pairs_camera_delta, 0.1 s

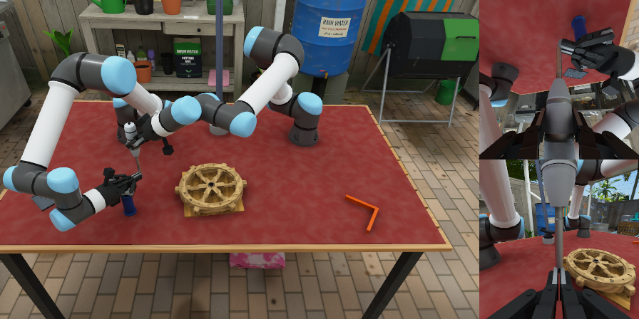R -377 66 1207, 60 -43 68, 80 42 -44, 2. L -349 -63 1115, -73 28 62, -37 60 -71, 37. Camera 1001, 4 -76 -65

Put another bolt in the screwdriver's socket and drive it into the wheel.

R: position x=+0 y=-1 z=+0 rotation rx=+0.1 ry=+0.1 rz=-0.1 grip=-1 | L: position x=+0 y=+0 z=+0 rotation rx=-0.2 ry=-0.1 rz=+0.0 grip=-10
